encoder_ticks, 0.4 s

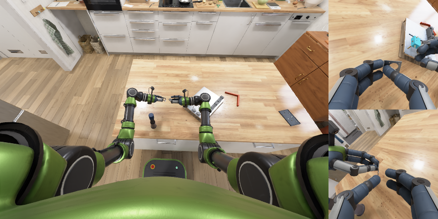R joints 4 12 84 84 -100 40, 591 -36 186, 45 76 -46, 68 -63 -38, 9, tips 0 -14 146, 12 12 146, -12 12 147. L joints 2 13 86 72 -94 53, 609 49 160, 46 -59 -67, -54 -78 31, 0, tips 0 7 145, 12 -8 146, -12 -7 147. Torso joints 647. Base. Camera 101 2 876, 50 2 -87, 4 -100 0
2092,2182,2999,3007,912,2506,9,0,-14,146,12,12,146,-12,12,147,2069,2191,3031,2872,975,2646,0,0,7,145,12,-8,146,-12,-7,147,647,0,0,2048

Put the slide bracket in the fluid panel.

2089,2183,2996,3006,915,2503,9,0,-14,146,12,13,147,-12,13,146,2048,2216,2994,2899,953,2539,0,0,2,143,12,-3,145,-12,-4,145,647,0,0,2048
